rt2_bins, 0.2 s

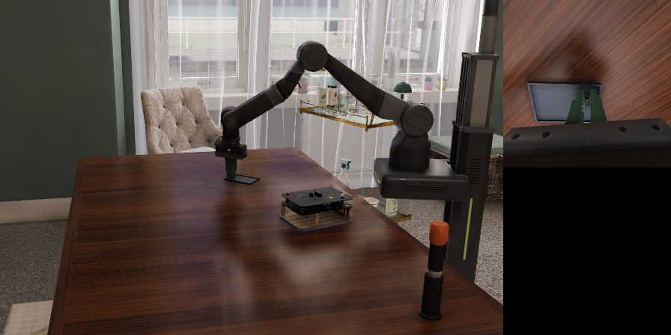R 718 13 780, -1 -3 -100, 95 -31 0, 8. Base. Camera 474 2078 1403, 8 -96 -27, -100 -8 1

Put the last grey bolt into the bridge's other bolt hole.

0 126 132 137 126 128 138 255 128 128 128
